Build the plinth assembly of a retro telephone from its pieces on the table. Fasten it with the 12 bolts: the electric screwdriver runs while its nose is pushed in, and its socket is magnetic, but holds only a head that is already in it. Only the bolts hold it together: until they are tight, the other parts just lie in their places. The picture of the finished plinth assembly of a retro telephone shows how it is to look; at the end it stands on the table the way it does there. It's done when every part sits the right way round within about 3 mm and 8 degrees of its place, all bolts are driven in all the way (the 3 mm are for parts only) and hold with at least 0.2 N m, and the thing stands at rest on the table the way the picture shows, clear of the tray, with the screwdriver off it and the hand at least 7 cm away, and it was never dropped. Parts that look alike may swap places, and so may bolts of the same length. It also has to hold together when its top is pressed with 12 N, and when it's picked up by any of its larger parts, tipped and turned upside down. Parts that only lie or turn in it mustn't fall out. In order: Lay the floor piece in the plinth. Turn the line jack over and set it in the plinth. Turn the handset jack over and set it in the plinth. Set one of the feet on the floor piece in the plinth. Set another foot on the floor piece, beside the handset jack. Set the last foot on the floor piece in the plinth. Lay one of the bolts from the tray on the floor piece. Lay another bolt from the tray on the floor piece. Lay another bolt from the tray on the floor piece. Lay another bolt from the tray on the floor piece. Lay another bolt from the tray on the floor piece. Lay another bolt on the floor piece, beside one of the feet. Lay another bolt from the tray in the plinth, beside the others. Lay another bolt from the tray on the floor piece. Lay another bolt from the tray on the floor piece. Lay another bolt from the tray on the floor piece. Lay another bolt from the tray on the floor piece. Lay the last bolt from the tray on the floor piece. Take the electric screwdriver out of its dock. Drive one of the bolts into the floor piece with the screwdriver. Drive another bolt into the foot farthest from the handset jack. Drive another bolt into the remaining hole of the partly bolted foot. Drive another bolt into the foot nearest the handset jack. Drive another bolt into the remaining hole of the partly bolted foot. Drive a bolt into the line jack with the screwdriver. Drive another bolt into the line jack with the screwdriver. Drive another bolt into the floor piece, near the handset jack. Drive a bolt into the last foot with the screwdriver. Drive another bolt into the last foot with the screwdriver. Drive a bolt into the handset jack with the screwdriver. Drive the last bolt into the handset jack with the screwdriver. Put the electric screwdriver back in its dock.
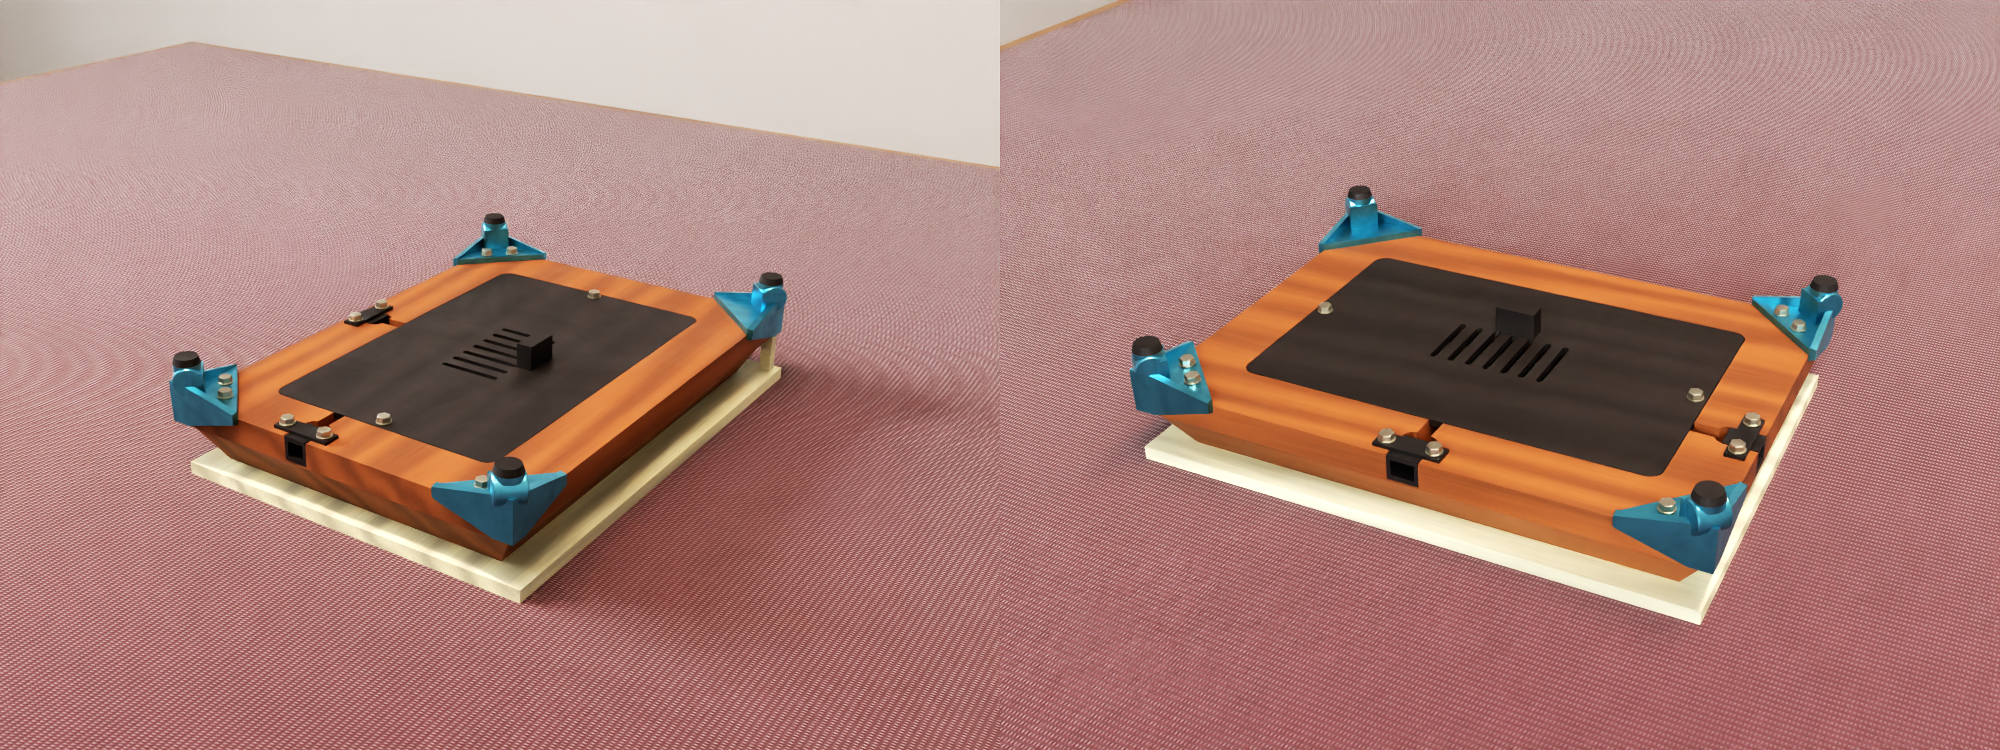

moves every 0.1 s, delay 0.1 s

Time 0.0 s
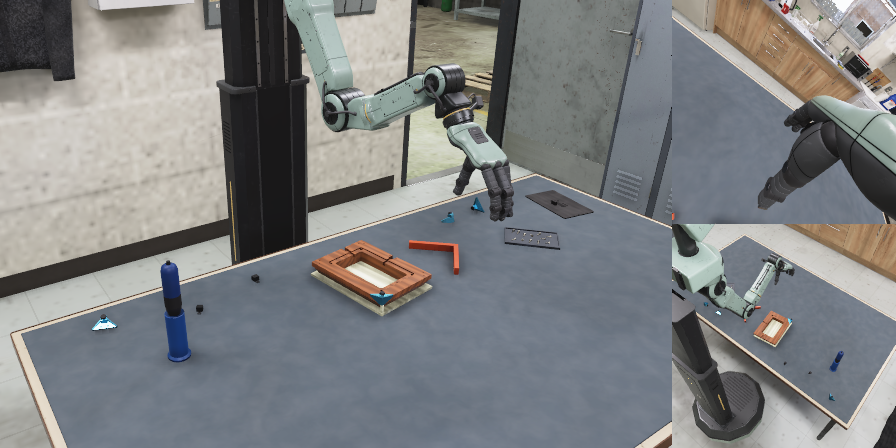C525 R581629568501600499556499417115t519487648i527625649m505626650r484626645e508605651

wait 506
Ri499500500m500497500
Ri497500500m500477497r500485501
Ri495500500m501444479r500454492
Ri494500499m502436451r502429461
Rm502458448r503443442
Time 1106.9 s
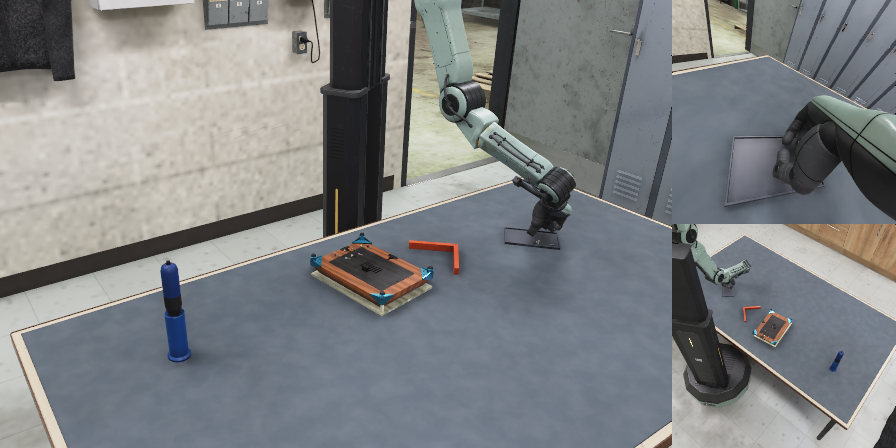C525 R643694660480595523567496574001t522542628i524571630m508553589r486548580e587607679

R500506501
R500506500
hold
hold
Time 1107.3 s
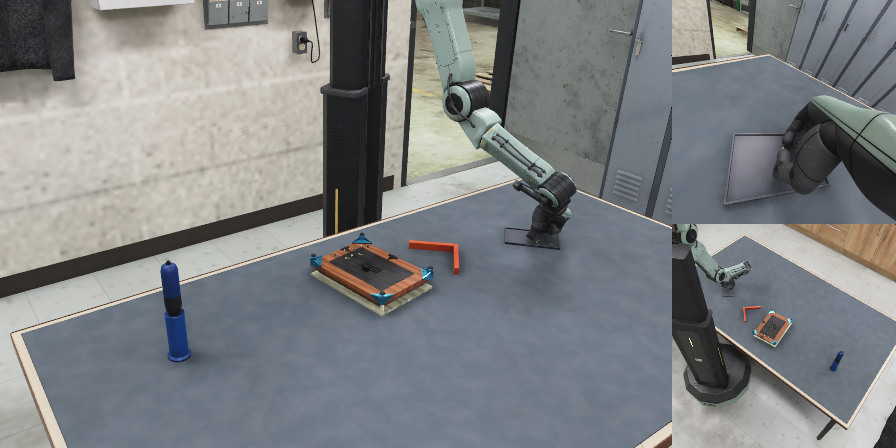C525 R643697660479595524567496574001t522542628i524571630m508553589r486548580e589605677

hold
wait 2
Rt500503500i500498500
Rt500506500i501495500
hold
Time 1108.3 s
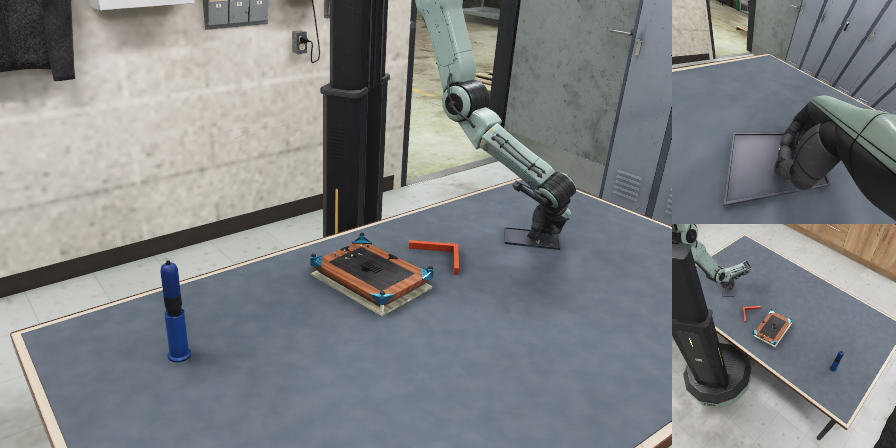C525 R643697660479595524567496574000t522548628i525565631m508553589r486548580e589605677

Rt500501499i500498499m500500497r500500497
Rm500500496r500500496
hold
Rm500500498r500501498
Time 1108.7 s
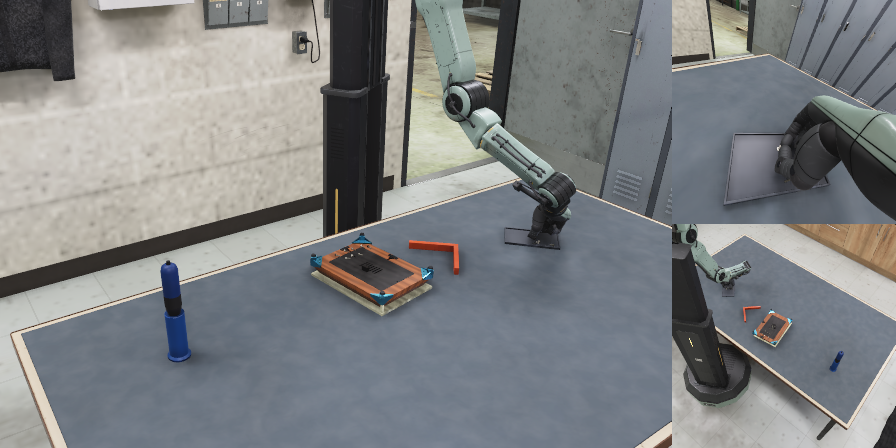C525 R643697660479595524567496574000t522548628i525563631m508553586r486548577e589605677

Rr500501498
Rm500500499
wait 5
Rm500500499
hold
hold
hold
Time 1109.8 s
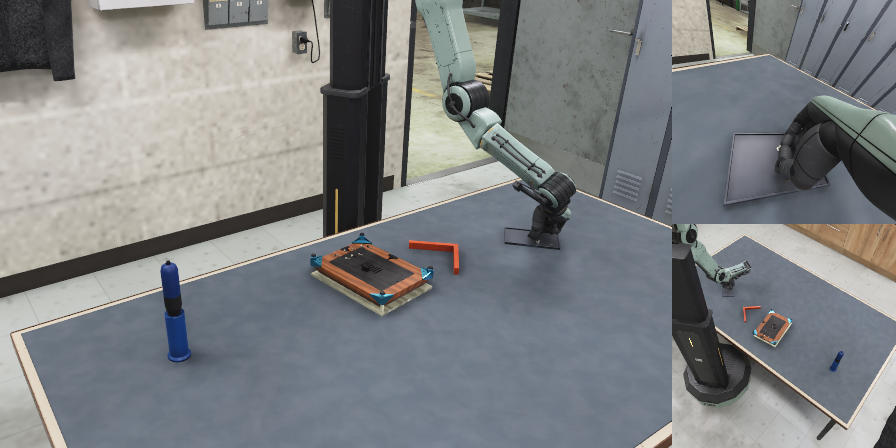C525 R643697660479595524567496574000t522548628i525563631m508553583r486549574e589605677

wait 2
R500500500499500499500
R500500500497500496500
R499500501495500494500
R498499502493500491500
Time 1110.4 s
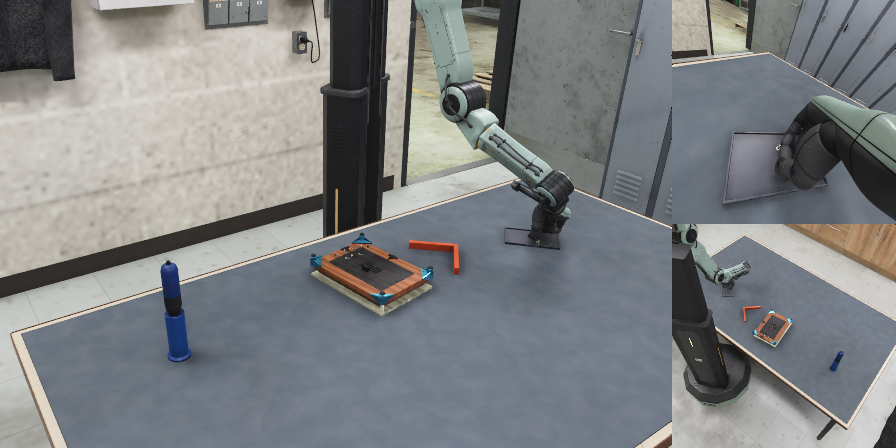C525 R643697660483596521567496574000t522548628i525563631m508553583r486549574e587606678

R498499502492500490500
R497499502491500490500
R498499502492500490500
R498500501492500490500
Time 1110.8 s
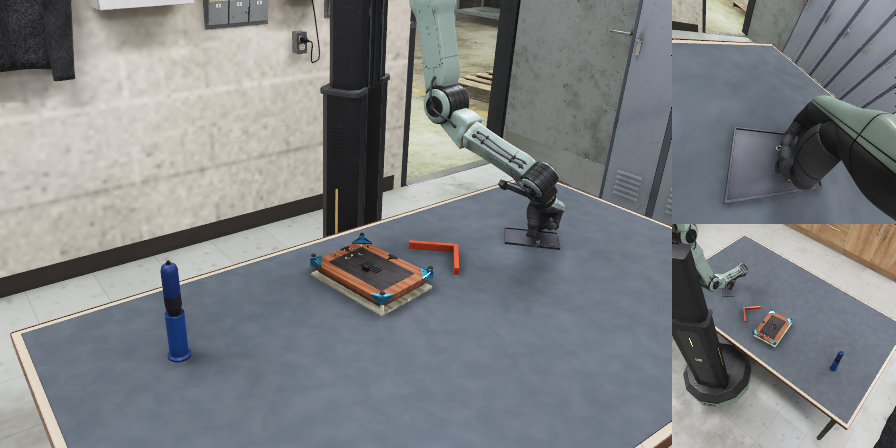C525 R643697660497600508566496575000t522548628i525563631m508553583r486549574e578611688

R498500501492500489500
R497500502492500489500
R497500502492500490500
R498500501492500490500
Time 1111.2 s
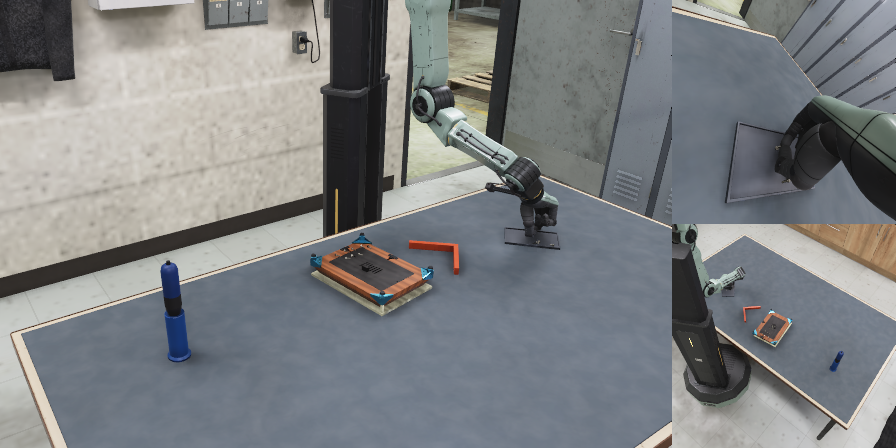C525 R643697660513599496565494576000t522549628i525563631m508553583r486549574e570613697

R498500501491500490500
R498501502491500490500
R498501502492500489500
R498500501492500489500
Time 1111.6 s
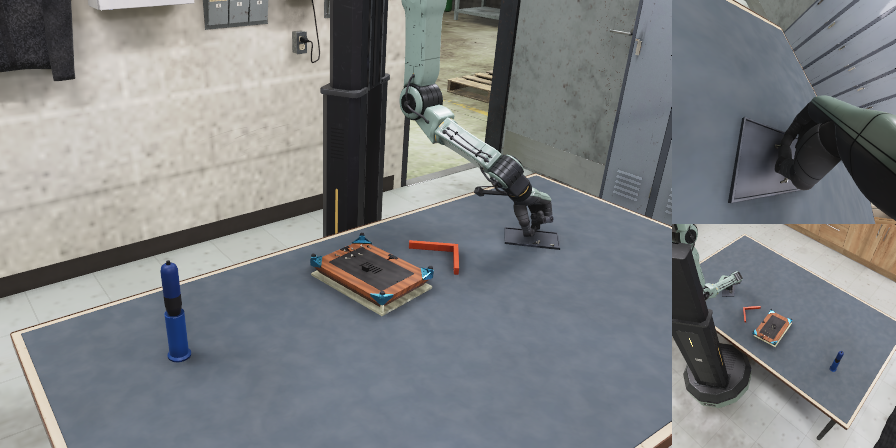C525 R642697660528595484564494576000t522549628i525563631m508553583r486549574e563614706

R498500501492500490500
R498500501492500490500
R498501502493500491500
R498501502494500493500
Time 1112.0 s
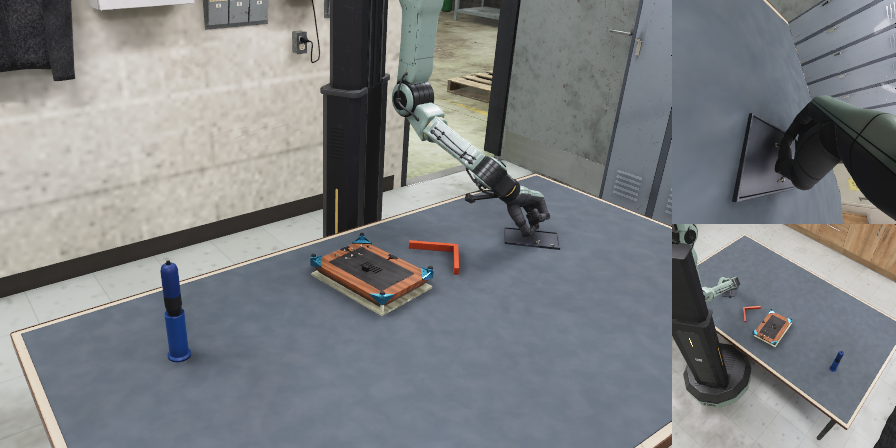C525 R642697660542587473563493577000t522549628i525563631m508553583r486549574e558613712

R499500501496500496500
hold
hold
hold
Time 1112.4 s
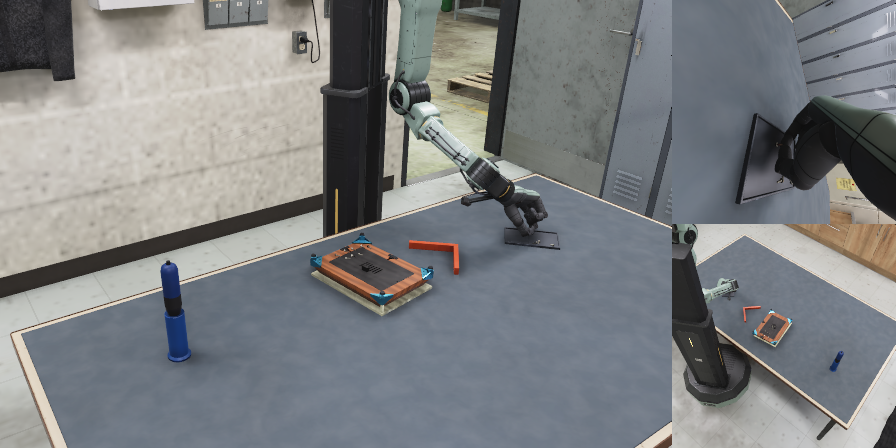C525 R642697660547583469563493578000t522549628i525563631m508553583r486549574e556613716

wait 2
Rt501500500m500500501r500500501
Rt500497500i499503500m500500503r500499503
Rt500494500i499507500r500499505
Rt500494500i499508500m500500503
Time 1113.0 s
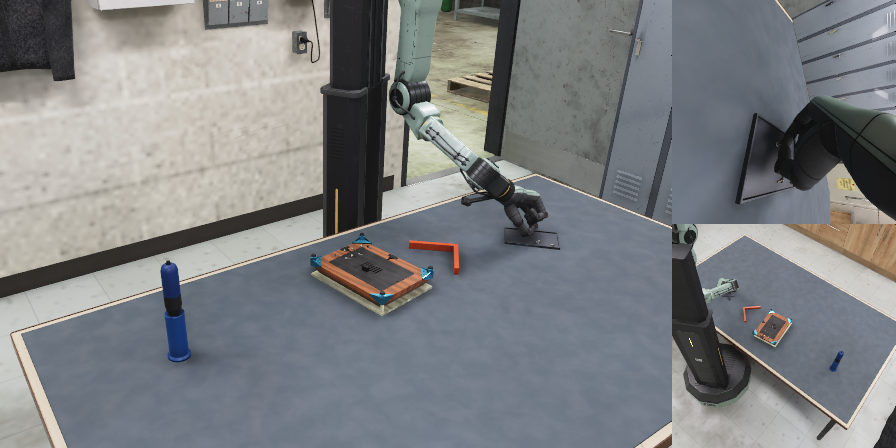C525 R642697660547583469563493578000t522547628i525565630m508553585r486549576e556613716

Rm500500503
Ri500502500
Rm500500502
hold
R501499499
R502496498501500500500
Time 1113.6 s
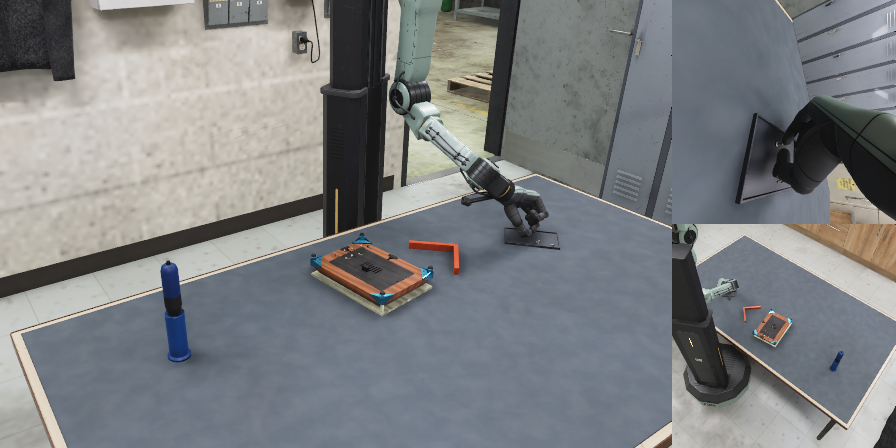C525 R642697660547583469563493578001t522542628i524571630m508553589r486548579e556613716

R502495498503501503500
R502495498506502507500
R502496498509503510500
R502496497510503511500
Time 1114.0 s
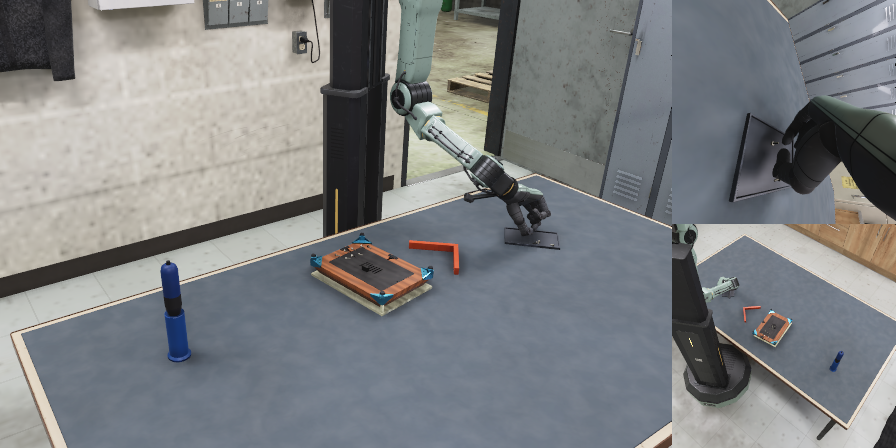C525 R643695660542587473564493576001t522542628i524571630m508553589r486548579e557613714

R502495497511503512500
R502495498512504513500
R503495498512504513500
R503495497512503513500
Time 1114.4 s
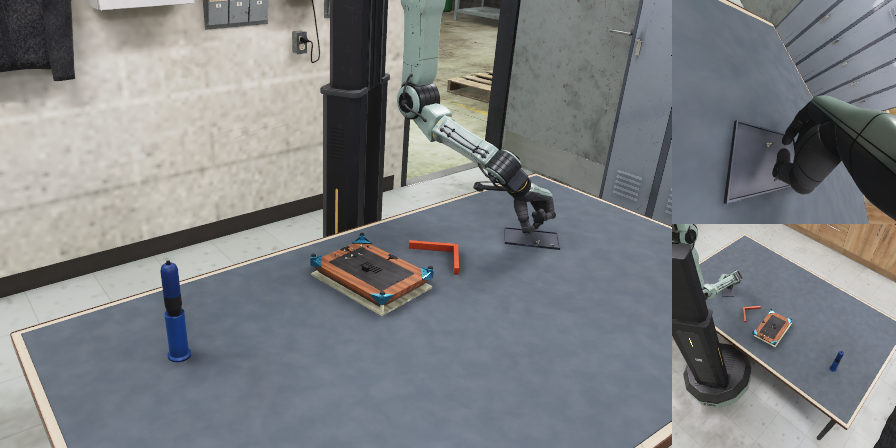C525 R643693659524596486570493571001t522542628i524571630m508553589r486548579e562614707

R502496497511503512500
R502496498510503511500
R502497498508502509500
R502498498506502506500
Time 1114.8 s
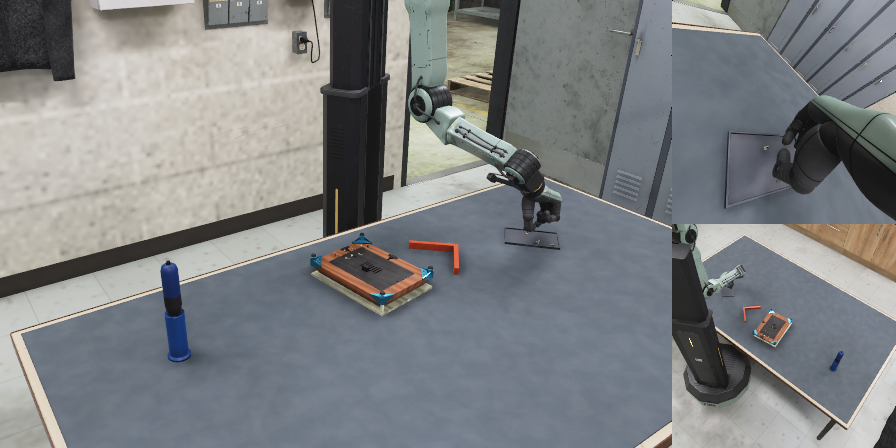C525 R643692659506600502574494567001t522542628i524571630m508553589r486548579e569613698

R501499499503501503500
R500499500501500501500
hold
hold
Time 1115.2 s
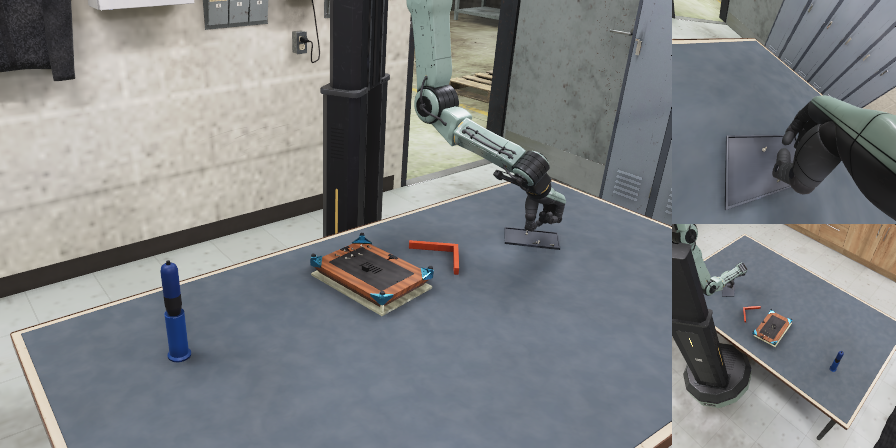C525 R643691659500600507576495565001t522542628i524571630m508553589r486548579e572612694

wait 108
Rt500499500
R500501501501497501500
R499502502501494502500
R497503502502492503500
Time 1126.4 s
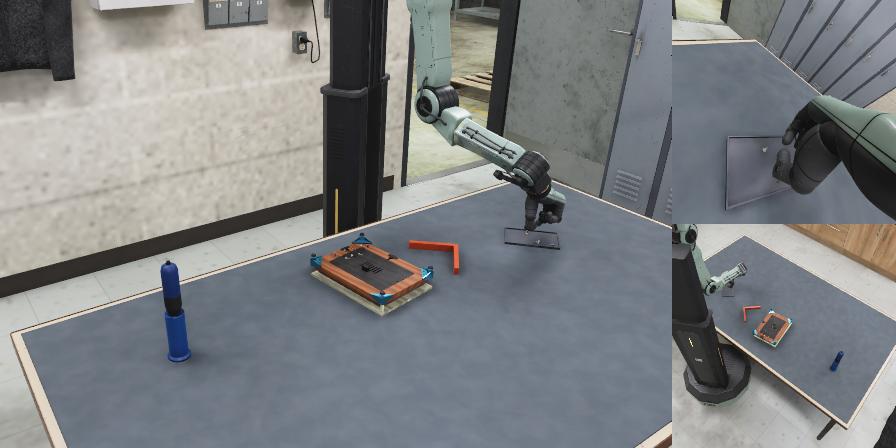C525 R643691659500600508574495567002t522541628i524571630m508553589r486548579e573612694

R496504502502491503500
R496503503502490503500
R497503504503490503500
R497503504503490503500
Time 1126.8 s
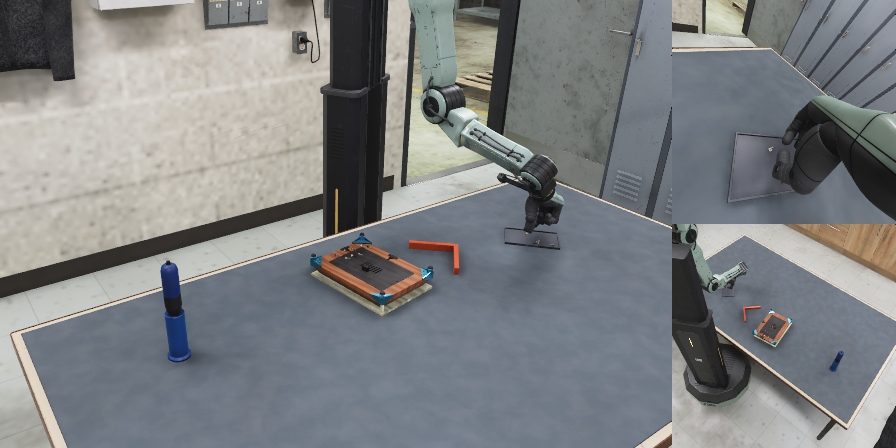C525 R641692660494599510565496576002t522541628i524571630m508553589r486548579e576611690

R497503504502490504500
R497503503502490503500
R497503503502491503500
R499504503501494502500
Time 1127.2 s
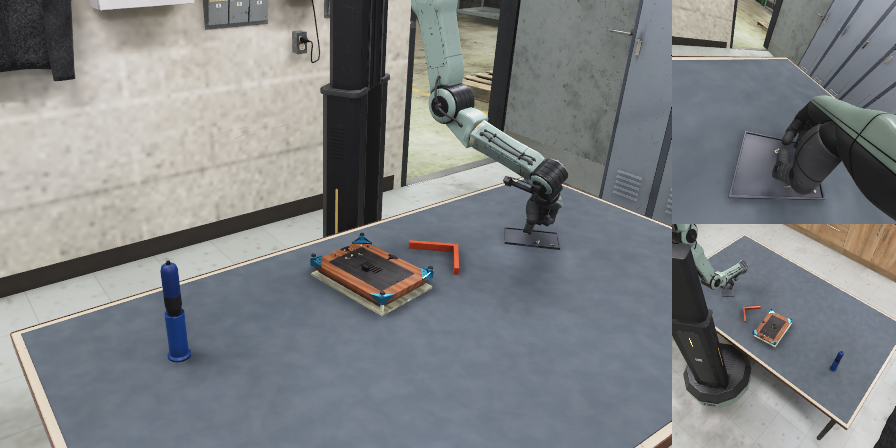C525 R640694662488599512553496585002t522541628i524571630m508553589r486548579e582609685

R500505501501497501500
R500506500
R500506501
R500506501
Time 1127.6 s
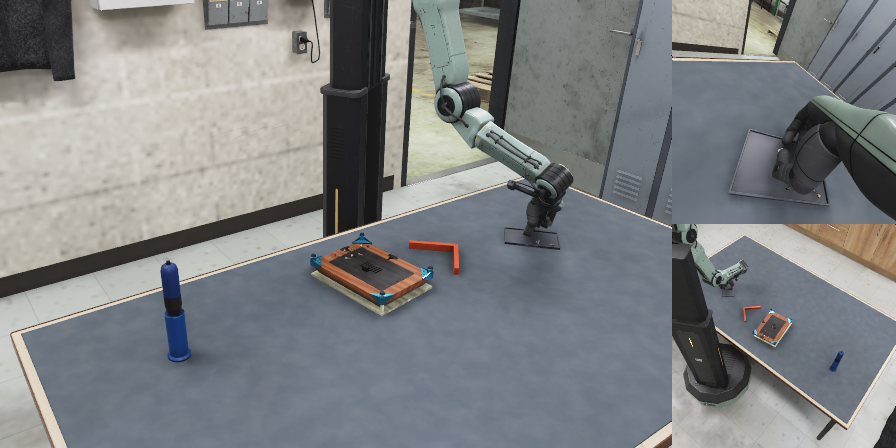C525 R639696663485598513547496588002t522541628i524571630m508553589r486548579e585608683

R500505500
R500503499
R500501499
hold
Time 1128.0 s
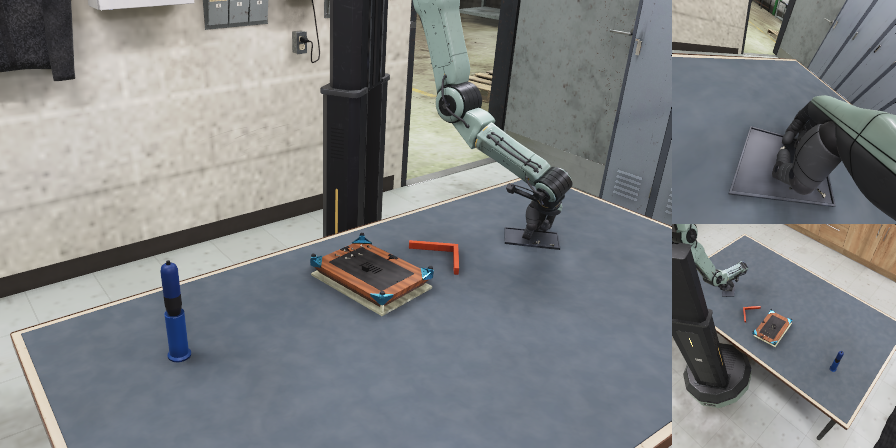C525 R639698663485598513548496588002t522541628i524571630m508553589r486548579e585608682

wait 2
Rt500503500i500497500
Rt500505500i500495500
hold
Rt500503501i501495500
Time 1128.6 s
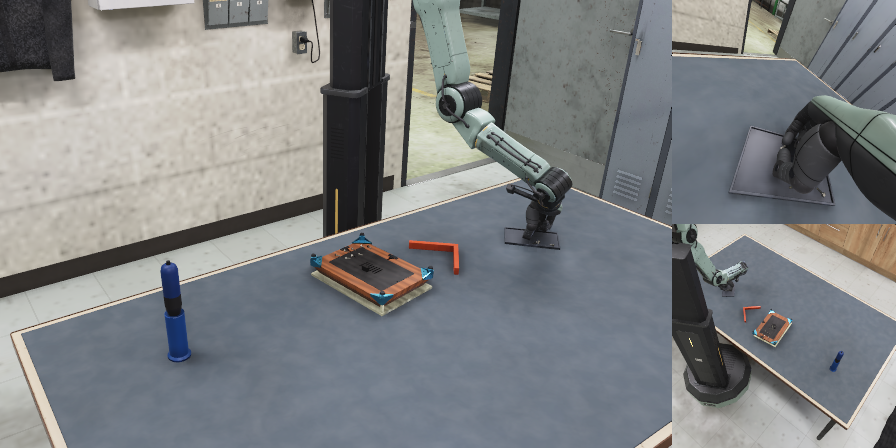C525 R639698663485598513548496588000t522544628i524569631m508553589r486548579e585608682

Rt500503501i501495500
Rt500503500
Rt500500499i500499499
Rt500501498i500499498m500500497r500500497
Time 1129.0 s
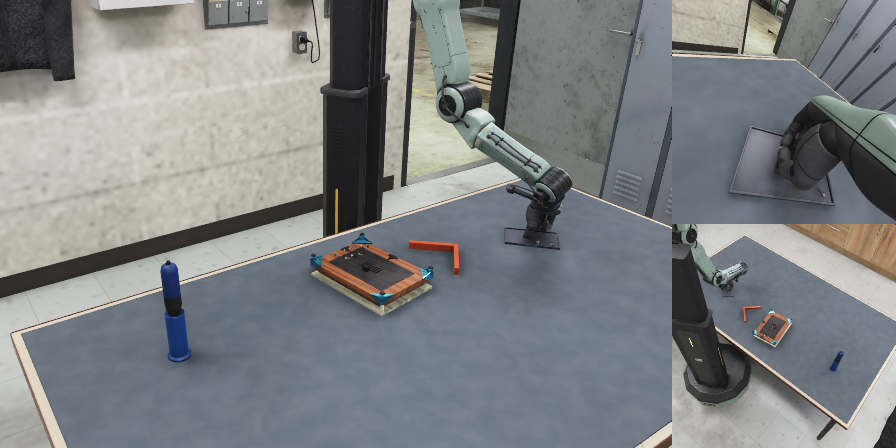C525 R639698663485598513548496588000t522546630i525564631m508553589r486548579e585608682

Rt500503498i500497498m500500496
Rr500500496
Rm500500496r500501497
Rt501503499
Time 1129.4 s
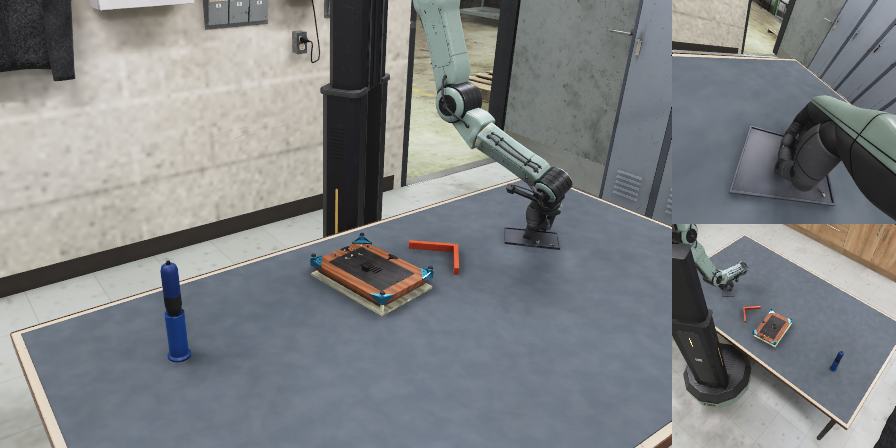C525 R639698663485598513548496588000t522546629i525564631m508553586r486549576e585608682

Rr500501499
Rr500500499
hold
hold
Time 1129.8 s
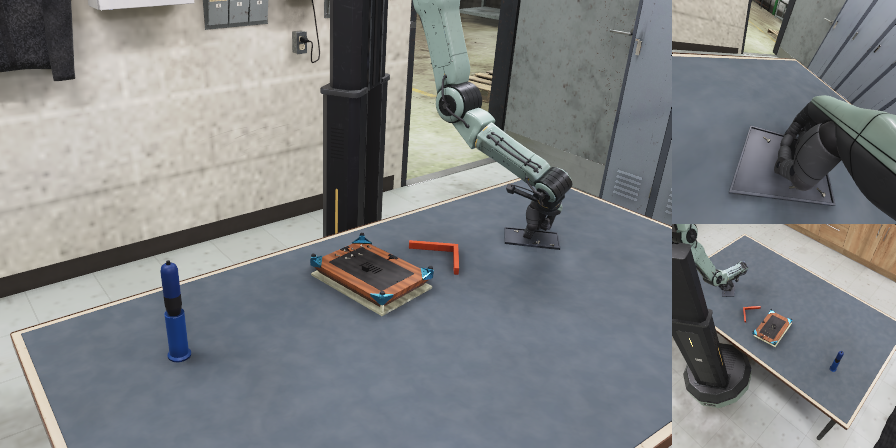C525 R639698663485598513548496588000t522547628i525563630m508553583r486550574e585608682

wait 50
R500498500
R499495500
R499492500t500501500i500499500r500500501
R500492500t500497500i499504500m500500502r500499503
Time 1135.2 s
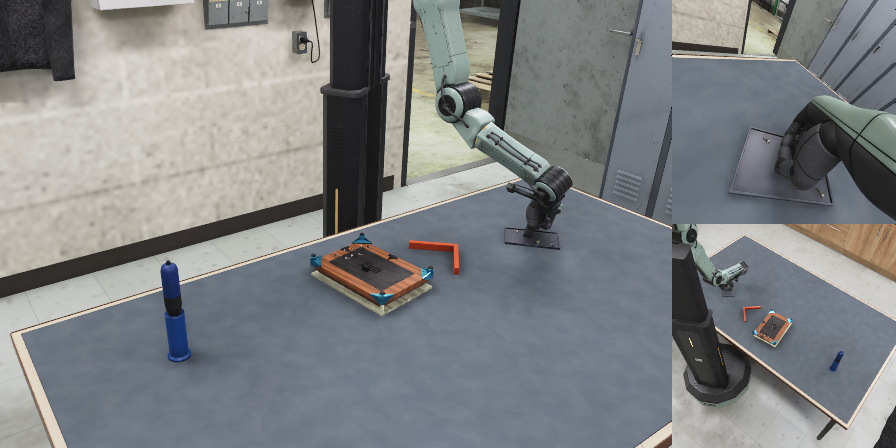C525 R639697663485598513548496588000t522547628i525563630m508553583r486549573e585608683

R500494501t500494500i499508500m500500503r500499506
Rt500494500i499508500
Rm500500503
hold
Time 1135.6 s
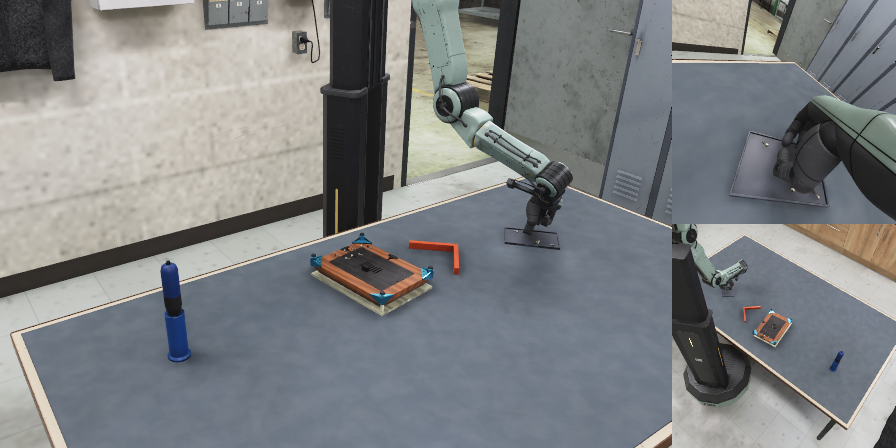C525 R639695663485598513548496588000t522542628i524570630m508553586r486548579e584609684

Rm499500503
hold
R500498500m500500502
R500493500e500493500
R500485500e500484500
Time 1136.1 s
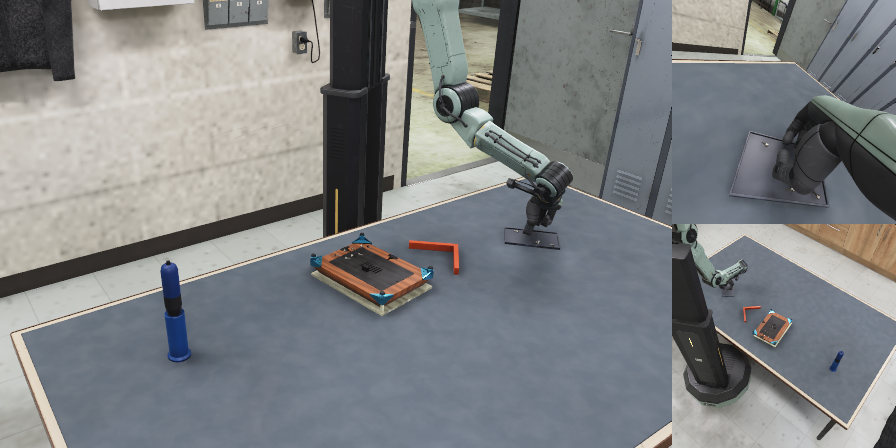C525 R639694663485598513548496588003t522541628i524572630m508553589r486548579e584609684

R500479500e500478500
R500478500e500477500
R500481500e500479500
R500488500e500486500
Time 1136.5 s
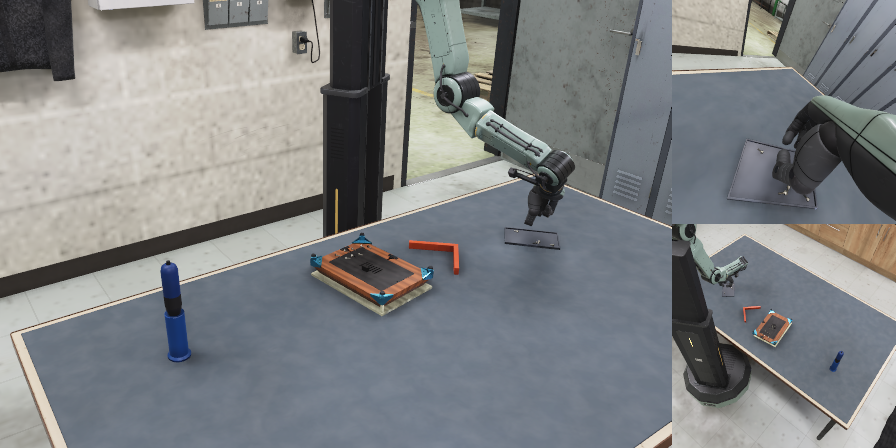C525 R639686663485598513548496588003t522541628i524572630m508553590r486548579e584600684

hold
R500499500
hold
hold
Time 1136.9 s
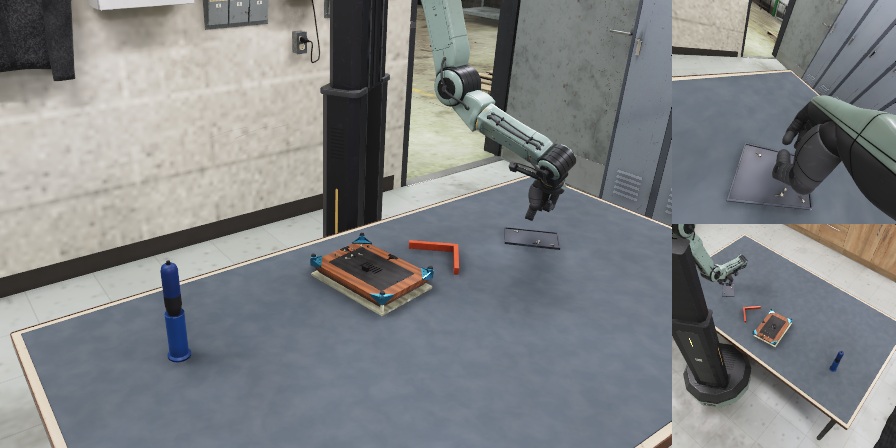C525 R639683663485598513548496588003t522541628i524572630m508553590r486548579e584597684

hold
hold
R499501500499502500500
R498502500499506500500
R497502500499510500500
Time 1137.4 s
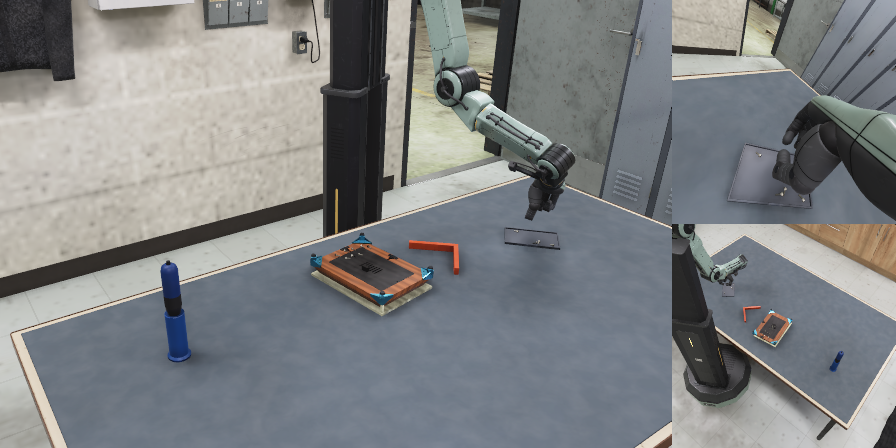C525 R639683663485598513550496587003t522541628i524572630m508553590r486548579e583597684

R496502500498514499500
R495504501497516499500
R495504500497517499500
R496504500498517499500
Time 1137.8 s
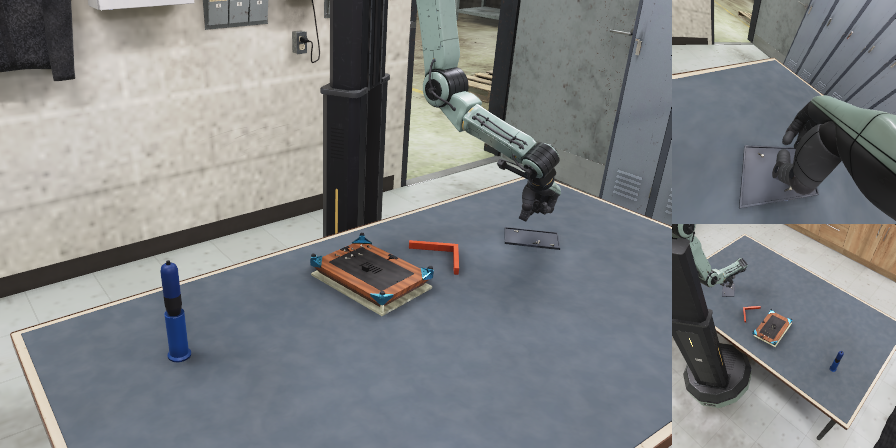C525 R637685663489599512567498574003t522541628i524572630m508553590r486548579e577600690

R496504500498516500500
R495504500497516500500
R495504500497517499500
R495504501497517499500
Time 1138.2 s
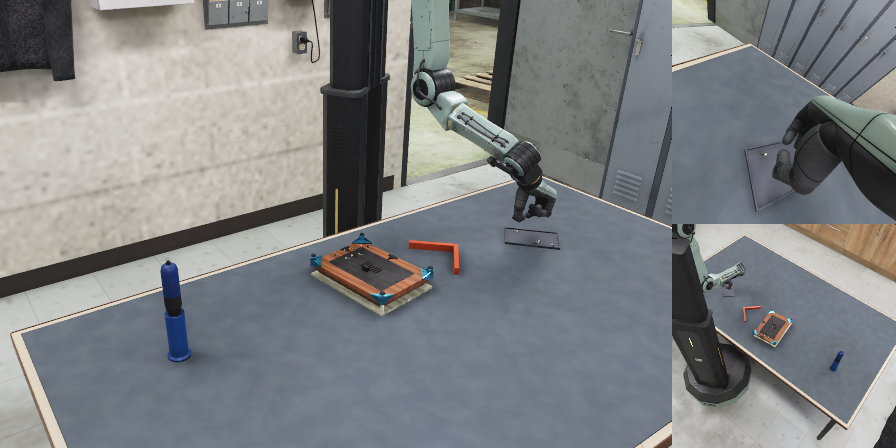C525 R635687663492599512584500554003t522541628i524572630m508553590r486548579e569601697

R495504501497516499500
R495504501497516499500
R495504500497517499500
R495504501497517500500
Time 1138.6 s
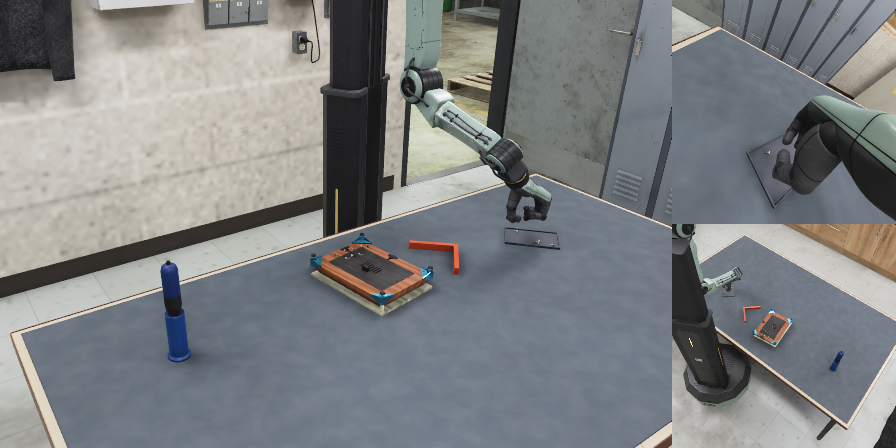C525 R634688663496600509595501531003t522541628i524572630m508553590r486548579e562602706

R496505501497516500500
R496504501497514499500
R497503500498511499500
R498502500499507500500
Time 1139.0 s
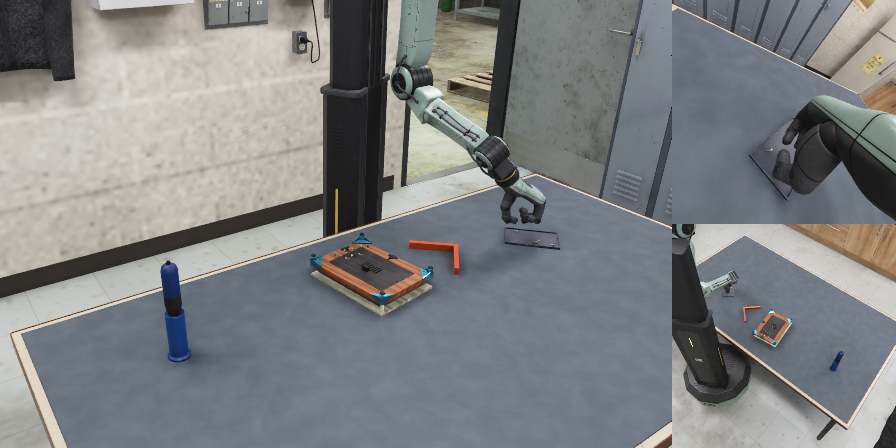C525 R632690663499600506600501508003t522541628i524572630m508553590r486548579e556602714

R499501500499503500500
hold
hold
hold
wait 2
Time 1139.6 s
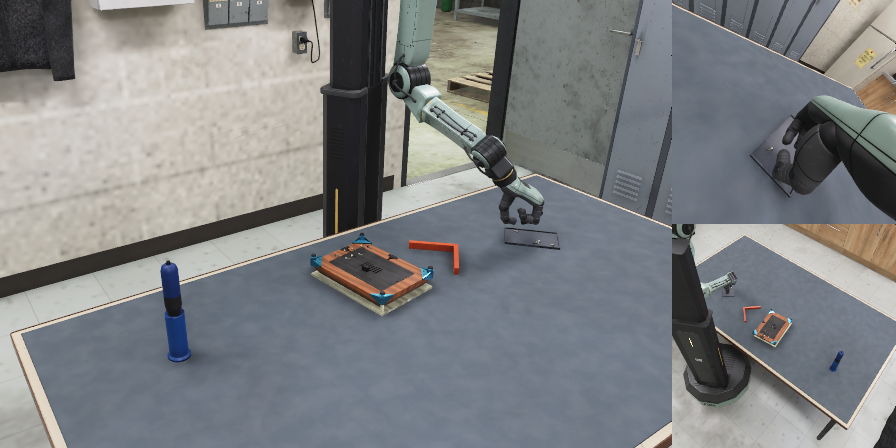C525 R632691663499600505600501504003t522541628i524572630m508553590r486548579e555601716

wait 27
R500502502
R500509506500501500500
R500514509
R500514509500501500500
R500512507
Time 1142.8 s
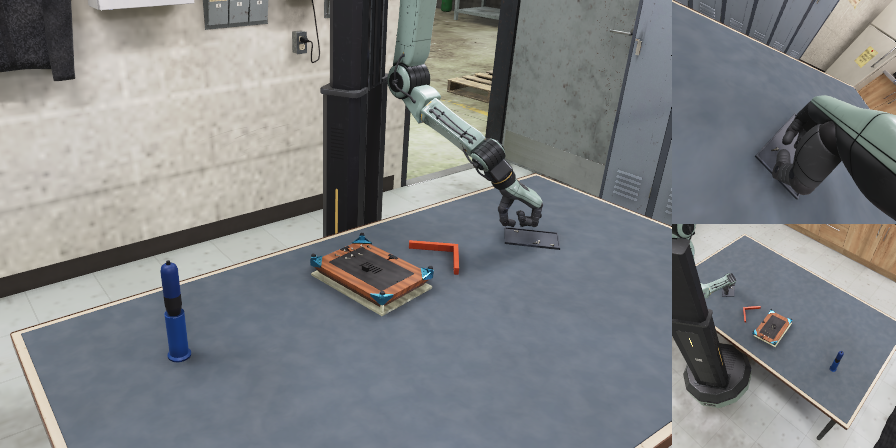C525 R632694665499600506600501503003t522541628i524572630m508553590r486548579e554601716

R500509504500501500500
R500506501
R500505499
R500503499
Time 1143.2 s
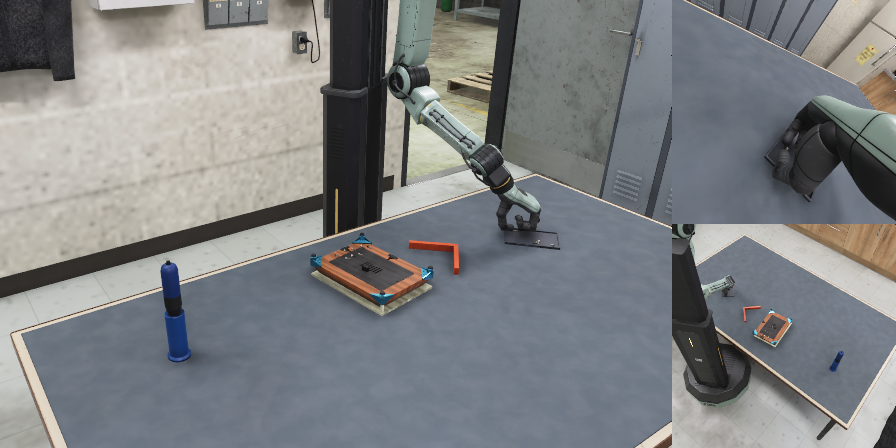C525 R632698667499600506600501502003t522541628i524572630m508553590r486548579e554601716

hold
Ri500501501
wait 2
Ri499501501
Rt500503500i500498501
Rt500505500i500496501
hold
